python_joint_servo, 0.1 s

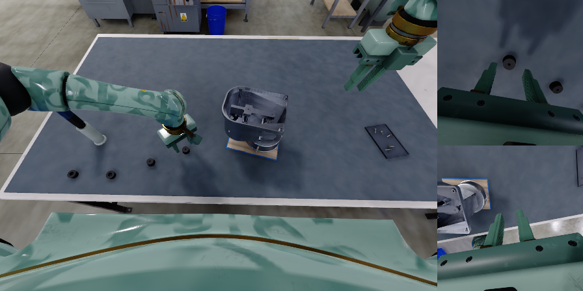R joints 86 61 -67 103 135 -130 88, 470 -342 1051, 0 0 -100, 0 -100 0, 23. L joints 86 32 -113 105 94 -77 141, 413 136 815, 0 1 -100, -64 77 0, 47. Torso joints 338. Base. Head 1 62. Camera 130 1 1354, 46 1 -89, 2 -100 0
right.servo_j([1.494, 1.063, -1.176, 1.793, 2.351, -2.271, 1.531])
right.gripper.move(0.023)
left.servo_j([1.499, 0.552, -1.972, 1.826, 1.637, -1.348, 2.455])
left.gripper.move(0.047)
torso.move(0.338)
base.move(0.000, 0.000, 0.000)
head.move(0.020, 1.087)

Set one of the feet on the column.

left.servo_j([1.497, 0.550, -1.972, 1.822, 1.637, -1.347, 2.452])
left.gripper.move(0.050)
